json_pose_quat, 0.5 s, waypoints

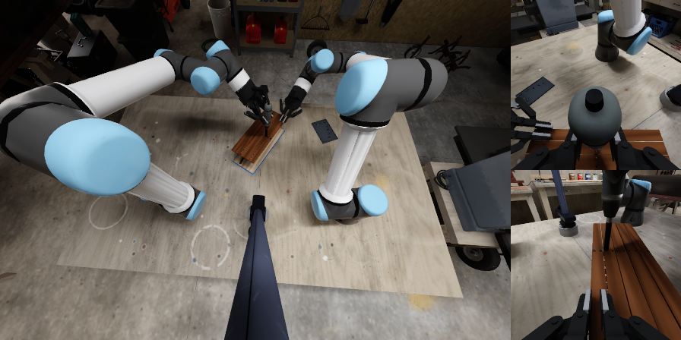R 466 -100 145, -75 44 -49, 50 86 1, 10. L 370 -7 267, -35 -64 -68, -87 49 -1, 31. Camera -103 4 839, 37 3 -93, 7 -100 0
{"right": {"position": [0.466, -0.100, 0.145], "rotation": [0.485, -0.224, -0.835, -0.134], "gripper": 0.010}, "left": {"position": [0.370, -0.007, 0.267], "rotation": [0.344, 0.458, -0.793, 0.208], "gripper": 0.031}}

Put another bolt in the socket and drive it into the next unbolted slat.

{"right": {"position": [0.466, -0.100, 0.143], "rotation": [0.487, -0.227, -0.833, -0.136]}, "left": {"position": [0.370, -0.007, 0.262], "rotation": [0.342, 0.459, -0.794, 0.207], "gripper": 0.010}}
